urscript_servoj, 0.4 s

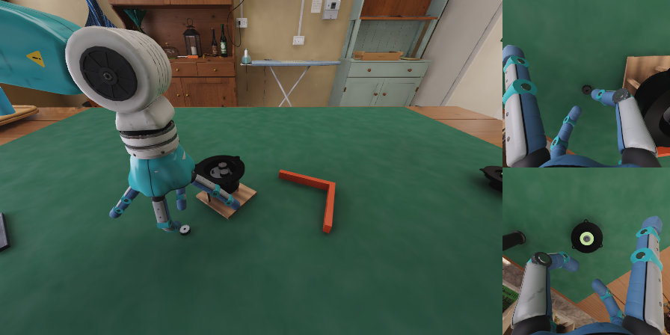R joints 55 86 -57 66 -84 86 -96, 446 -628 190, -1 0 -100, 0 -100 0, 30, tips 0 -22 112, 92 0 112, 0 21 111, -95 0 110. L joints 73 37 -85 109 -107 76 89, 373 105 50, 0 0 -100, 100 3 0, 26, tips 0 20 123, 96 0 109, 0 -19 123, -96 0 108. Torso joints 438. Base. Head -3 35. Camera 165 -5 287, 82 -5 -58, -6 -100 0
servoj([0.9643, 1.4946, -0.9876, 1.1596, -1.4668, 1.5023, -1.6787]) # right
rq_move(195) # right
set_thumb([0.000, -0.022, 0.112]) # right
set_index([0.092, 0.000, 0.112]) # right
set_middle([0.000, 0.021, 0.111]) # right
set_ring([-0.095, 0.000, 0.110]) # right
servoj([1.2667, 0.6538, -1.4914, 1.8983, -1.8610, 1.3332, 1.5545]) # left
rq_move(203) # left
set_thumb([0.000, 0.020, 0.123]) # left
set_index([0.096, 0.000, 0.109]) # left
set_middle([0.000, -0.019, 0.123]) # left
set_ring([-0.096, 0.000, 0.108]) # left
set_torso([0.438])
set_base([0.000, 0.000, 0.0000])
set_head([-0.0584, 0.6120])

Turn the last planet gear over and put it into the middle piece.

rq_move(196) # right
set_index([0.095, 0.000, 0.109]) # right
set_ring([-0.097, 0.000, 0.108]) # right
servoj([1.2363, 0.6348, -1.5054, 1.8614, -1.8912, 1.3140, 1.5764]) # left
rq_move(202) # left
set_thumb([0.000, 0.019, 0.123]) # left
set_middle([0.000, -0.020, 0.123]) # left
set_ring([-0.096, 0.000, 0.109]) # left
set_base([0.000, 0.000, -0.0001])
set_head([-0.0570, 0.6121])
